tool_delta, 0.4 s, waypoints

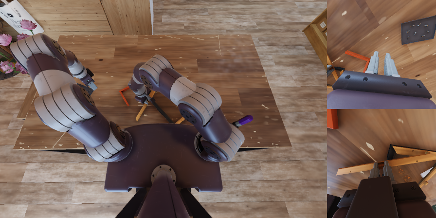R -109 777 373, 13 99 5, 48 -11 87, 17. L -425 672 419, 1 100 0, -72 0 70, 20. Base. Head 0 68. Camera 823, 0 93 37, 100 0 0

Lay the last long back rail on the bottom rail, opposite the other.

R475505446504499542483 L500500500 B500500500
